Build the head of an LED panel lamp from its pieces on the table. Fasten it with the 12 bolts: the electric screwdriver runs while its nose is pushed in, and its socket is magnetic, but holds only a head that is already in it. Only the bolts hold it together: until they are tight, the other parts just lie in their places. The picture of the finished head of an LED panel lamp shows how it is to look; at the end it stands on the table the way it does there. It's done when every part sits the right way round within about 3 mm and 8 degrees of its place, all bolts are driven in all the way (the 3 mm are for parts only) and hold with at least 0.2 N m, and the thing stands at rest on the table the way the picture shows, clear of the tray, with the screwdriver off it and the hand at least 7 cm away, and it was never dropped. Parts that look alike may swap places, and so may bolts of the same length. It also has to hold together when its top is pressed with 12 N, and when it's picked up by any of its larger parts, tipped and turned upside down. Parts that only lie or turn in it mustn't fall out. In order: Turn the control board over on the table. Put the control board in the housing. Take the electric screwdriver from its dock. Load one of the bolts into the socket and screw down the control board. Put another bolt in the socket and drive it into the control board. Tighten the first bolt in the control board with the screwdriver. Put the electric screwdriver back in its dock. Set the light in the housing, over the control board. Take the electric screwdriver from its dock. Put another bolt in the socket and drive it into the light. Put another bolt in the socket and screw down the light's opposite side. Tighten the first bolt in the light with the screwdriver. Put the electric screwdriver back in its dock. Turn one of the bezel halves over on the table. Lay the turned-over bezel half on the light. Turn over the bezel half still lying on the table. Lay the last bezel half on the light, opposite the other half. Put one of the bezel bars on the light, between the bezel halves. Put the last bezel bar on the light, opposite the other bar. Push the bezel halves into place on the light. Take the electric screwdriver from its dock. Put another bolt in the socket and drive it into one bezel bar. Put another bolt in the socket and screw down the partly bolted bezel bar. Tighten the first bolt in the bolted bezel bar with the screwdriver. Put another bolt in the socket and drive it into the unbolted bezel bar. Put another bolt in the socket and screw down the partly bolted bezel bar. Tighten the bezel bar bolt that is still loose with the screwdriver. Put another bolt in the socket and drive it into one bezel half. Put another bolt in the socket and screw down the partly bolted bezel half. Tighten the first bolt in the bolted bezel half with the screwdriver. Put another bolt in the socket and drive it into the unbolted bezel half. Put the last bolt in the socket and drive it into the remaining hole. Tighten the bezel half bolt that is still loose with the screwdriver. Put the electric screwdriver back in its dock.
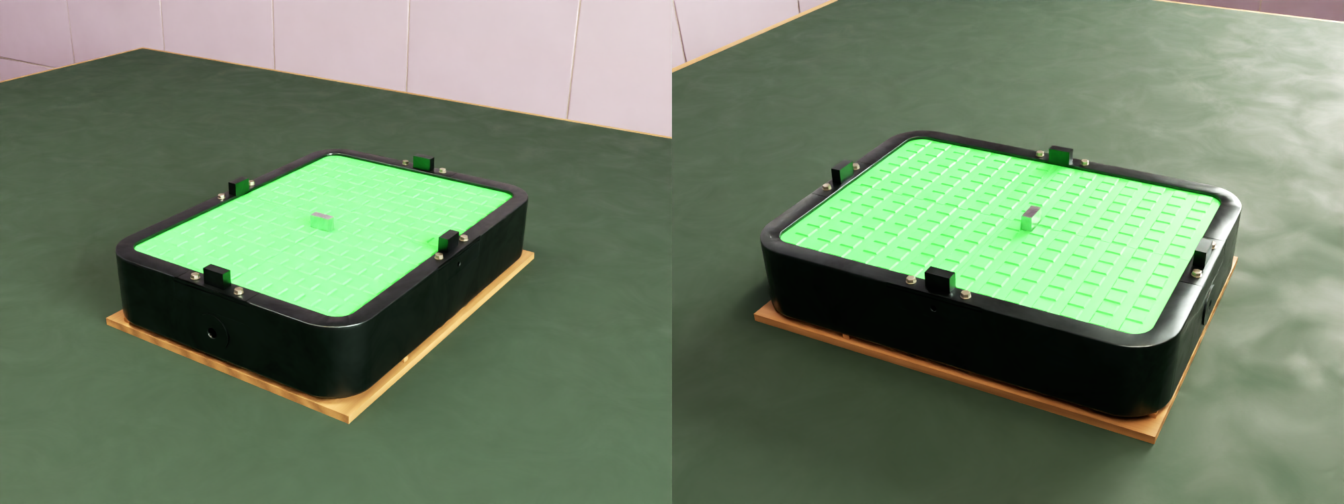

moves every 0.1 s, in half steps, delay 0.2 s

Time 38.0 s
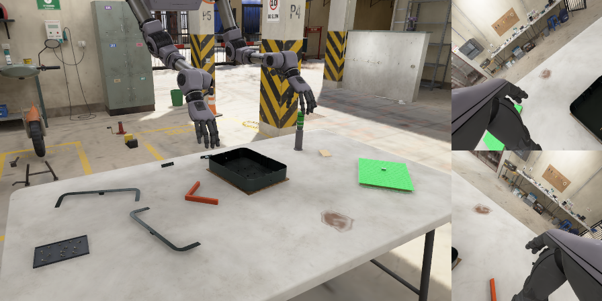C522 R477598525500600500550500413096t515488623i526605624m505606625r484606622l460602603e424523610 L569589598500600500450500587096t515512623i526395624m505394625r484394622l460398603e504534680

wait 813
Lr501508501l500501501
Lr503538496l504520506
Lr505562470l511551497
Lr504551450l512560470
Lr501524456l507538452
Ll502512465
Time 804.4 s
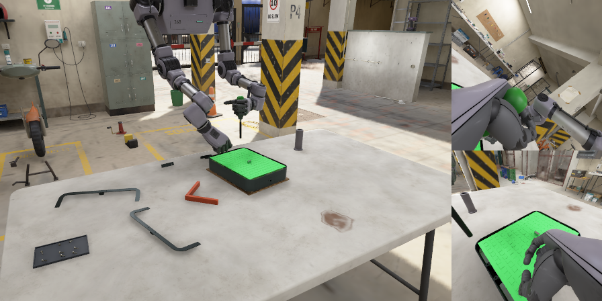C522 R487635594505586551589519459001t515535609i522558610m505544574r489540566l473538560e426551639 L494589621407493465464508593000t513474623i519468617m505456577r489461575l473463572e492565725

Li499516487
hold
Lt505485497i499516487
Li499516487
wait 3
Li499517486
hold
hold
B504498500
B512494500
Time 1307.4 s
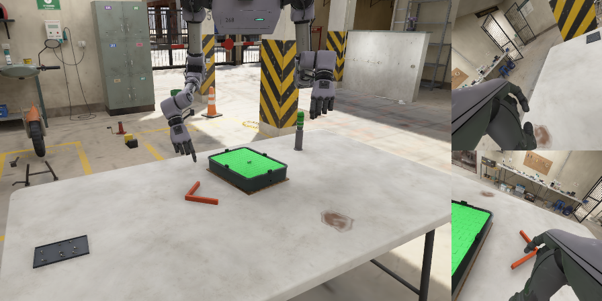C522 R458632568520598508531502405054t515500625i525594626m505544574r489540566l473538560e455558661 L575582532498600491525509596008t516470609i522437609m505456574r489460566l473462560e583562635

B493510533
B489516550
B487519559
B487519561
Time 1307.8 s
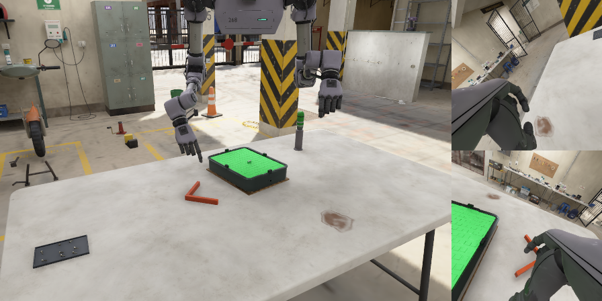C522 R466632566519598510537502407054t515500625i525594626m505544574r489540566l473538560e457558658 L585582538499600491518509598008t516470609i522437609m505456574r489460566l473462560e586562643

B489517554
B492513539
B496507520
hold
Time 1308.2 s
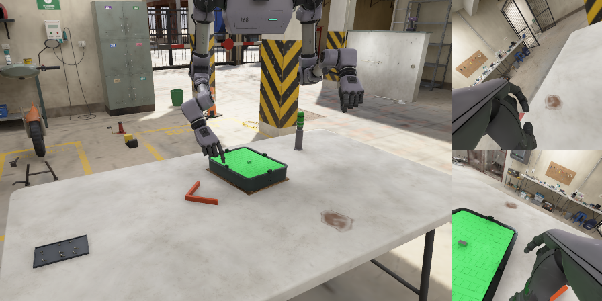C522 R486632563517598513552502415054t515500625i525594626m505544574r489540566l473538560e462558653 L609582556500600491502509600008t516470609i522437609m505456574r489460566l473462560e592562659

hold
hold
hold
hold
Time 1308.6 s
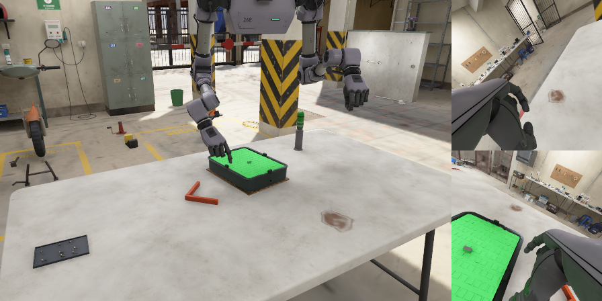C522 R488632563517598513554502416054t515500625i525594626m505544574r489540566l473538560e463558652 L611582558500600491500509600008t516470609i522437609m505456574r489460566l473462560e592562659

hold
hold
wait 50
R500508502
R500516502
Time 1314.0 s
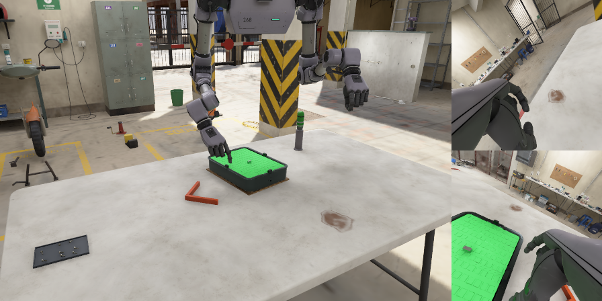C522 R489632563517598513554502416054t515500625i525594626m505544574r489540566l473538560e463558652 L611582558500600491500509600008t516470609i522437609m505456574r489460566l473462560e592562659

R499522504
R499528504
R500530502
R500532500
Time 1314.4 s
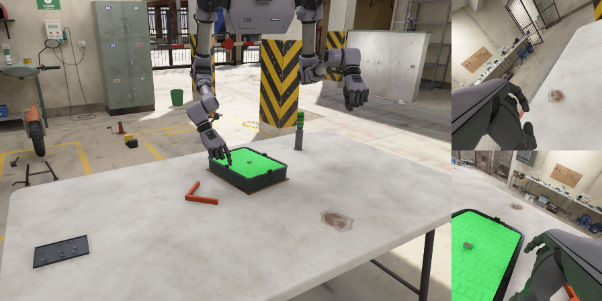C522 R488636564517598513554502416054t515500625i525594626m505544574r489540566l473538560e463559651 L611582558500600491500509600008t516470609i522437609m505456574r489460566l473462560e592562659

R500532500498502501500
R500530502
R501522504
R502514500
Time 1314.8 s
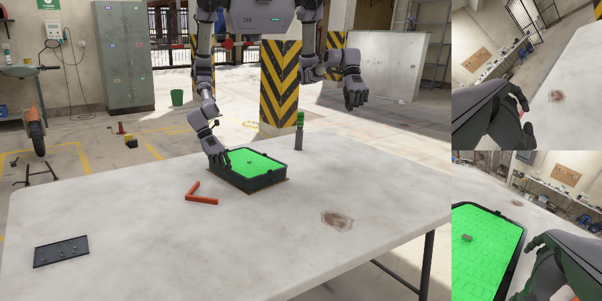C522 R488643564517598512553501415054t515500625i525594626m505544574r489540566l473538560e464559649 L612582558500600491500509600008t516470609i522437609m505456574r489460566l473462560e592562659

R504506501
R506502501
R508500502
R508500502
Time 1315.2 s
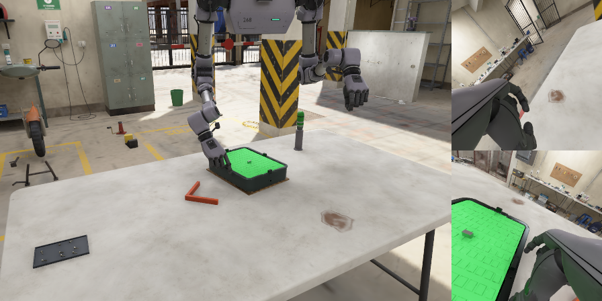C522 R489645564517598512553501415054t515500625i525594626m505544574r489540566l473538560e465560649 L611582558500600491500509600008t516470609i522437609m505456574r489460566l473462560e592562659

R506500501
R506500501
hold
R503500503
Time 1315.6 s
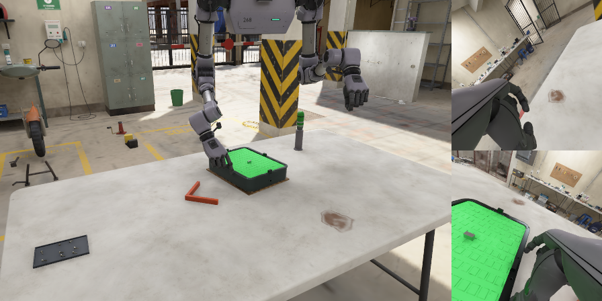C522 R490645565517598512553501415054t515500625i525593626m505544574r489540566l473538560e466560649 L611582558500600491500509600008t516470609i522437609m505456574r489460566l473462560e592562659

hold
hold
R502502500
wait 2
Rt501500500
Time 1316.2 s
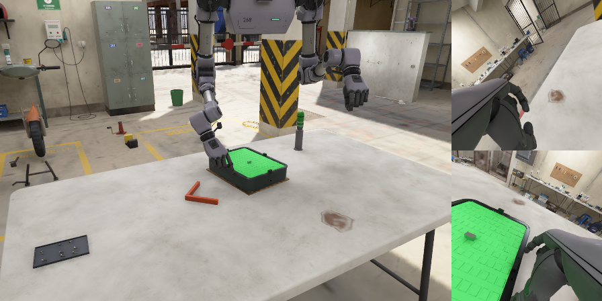C522 R491645565517598512553501415054t515499624i525594626m505544574r489540566l473538560e467560649 L611582558500600491500509600008t516470609i522437609m505456574r489460566l473462560e592562659

Rt501498500i500501500
R500500500t501496500i500503500
R497500497
R495492497
R493482496
R493472496t500502500i500498500
R495470495t500507501i500493501m500500498r500500498l500500498
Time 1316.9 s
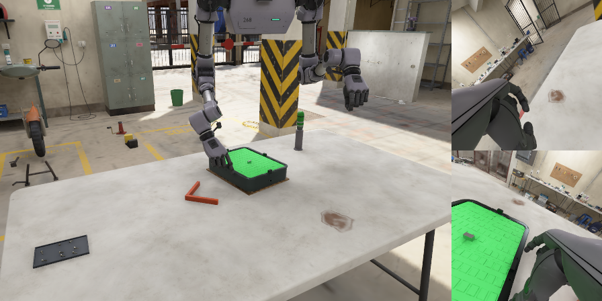C522 R490643564517598512553501415059t515496624i525596626m505544574r489540566l473538560e466559650 L612582558500600491500509600008t516470609i522437609m505456574r489460566l473462560e592562659

R499478498t500508501i500493501m500500497r500500497
R500490500t499499500i500502500m500500501r500500501l500500501
Rt500496499m500500502r500500502
Rt500495499l500500501
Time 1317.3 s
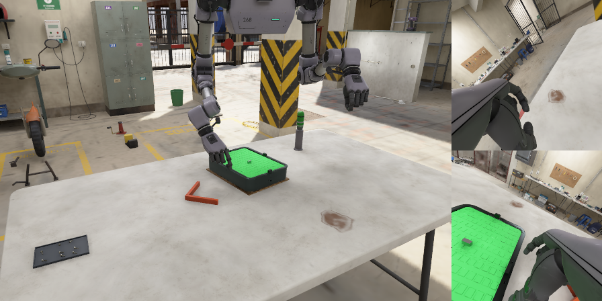C522 R489639564517598512553501415051t515502625i525591627m505543573r489540564l473538558e465559651 L611582558500600491500509600008t516470609i522437609m505456574r489460566l473462560e592562659

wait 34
Li500499501
Lt499505506i500492509
Lt499519514i502478516
Lt500530515i503470514
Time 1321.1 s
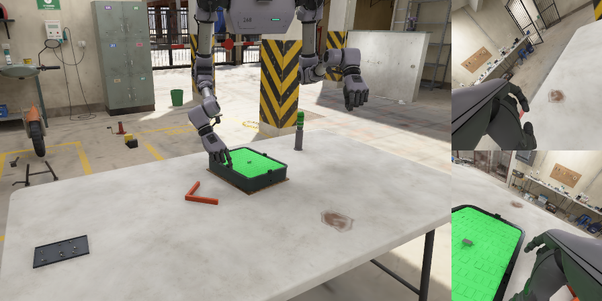C522 R489639564517598512553501415058t515497624i525595626m505544574r489540566l473538559e465559651 L611582558500600491500509600009t516470609i522436610m505456574r489460566l473462560e592562659

Lt501532508i503470505
Lt501522501i502484500
Lt500512498i501492498
hold
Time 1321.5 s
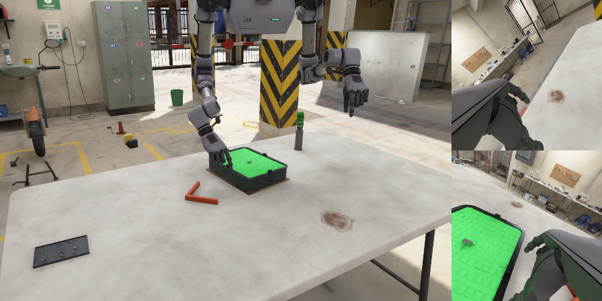C522 R489639564517598512553501415058t515497624i525595626m505544574r489540566l473538559e465559651 L611582558500600491500509600061t515504625i525399626m505456574r489460566l473462560e592562659

hold
hold
hold
Lt500499500i500501500
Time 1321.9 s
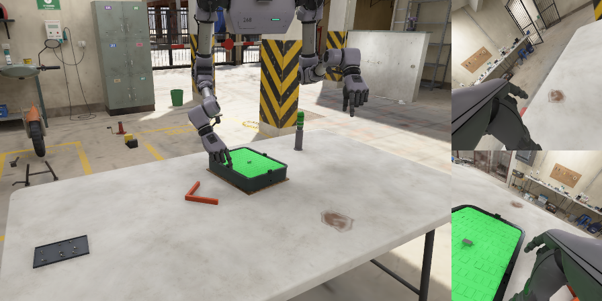C522 R489639564517598512553501415058t515497624i525595626m505544574r489540566l473538559e465559651 L611582558500600491500509600071t515512623i526395625m505456574r489460566l473462560e592562659

R499496498 L502504500500498500500
R498486493500502500500 L503512503500496502500t500497501i500502501
R494470484498504501500 L507530506501490504500i500502501
R492454475495504503500 L511548507501482506500t500497501i500503501
R490436467495506505500 L512568509500476508500t500496501i500503501
R485422461492510506500 L513586513500470510500t500492502i500506502m500500498r500500498l500500498
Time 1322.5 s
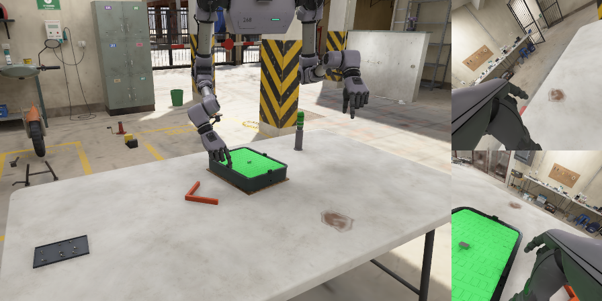C522 R488634561516598511552501414058t515497624i525595626m505544574r489540566l473538559e464559651 L613586558499600492495508600067t515509624i526398625m505456574r489460566l473462560e592561662

R485414459492510506500 L517592514500466510500i500506501m500500497r500500497
R486410457492510506500 L519592517500466510500t500495501i500505501m500500497r500500497l500500497
R487408454492510506500 L519590515500466510500i500501500m500500497r500500497
R489408452492510506500 L520592517502466511500t500498500i500501500m500500497r500500497l500500498
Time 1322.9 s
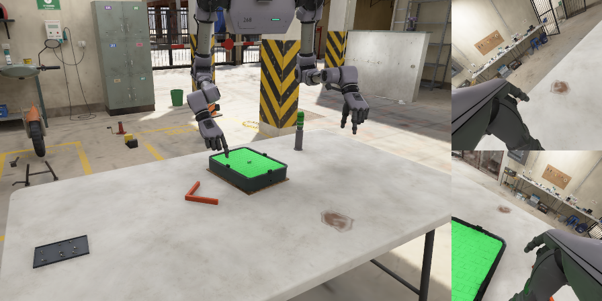C522 R485617553513599505546498411058t515497624i525595626m505544574r489540566l473538559e463559651 L616604561493599491472506596056t515502626i525405627m505456571r489460563l473462558e589561667

R487410454492510506500 L519592517502466511500m500500497r500500497l500500498
R487410454490510506500 L519588515500466510500t500499500i500501500m500500497r500499498l500500498
R486414457492508506500 L517584514500468510500t500499500i500501500m500500497r500499498l500499498
R487426462492508506500 L515578514500474508500i500501500m500499498
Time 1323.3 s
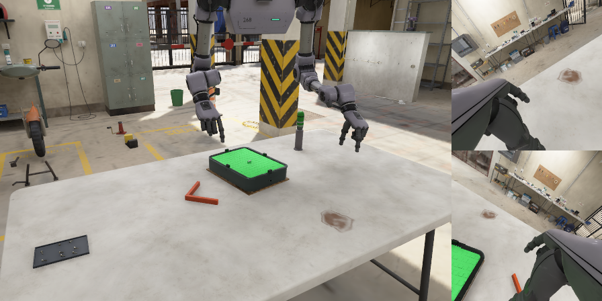C522 R482598543508600498539495408058t515497624i525595626m505544574r489540566l473538559e462561644 L620623564486599489449502586053t516499626i525406627m505456568r489460560l473462555e588561666

R490440467495506505500 L512564509501478506500i500501500m500499498r500499499l500499499
R493462478497504503500 L506542508499484504500t499499500i500501500r500499499l500499499
R495478486 L503522505l500499499
Lt500499500
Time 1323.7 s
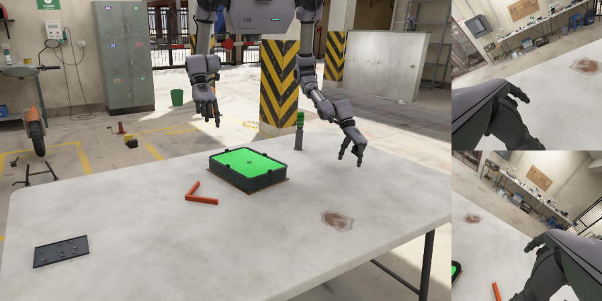C522 R479583535504600493535492407058t515497624i525595626m505544574r489540566l473538559e462562637 L622638567482598487434498575052t516498626i525408627m505455565r488458558l473461553e588562663

hold
L500500500
hold
hold
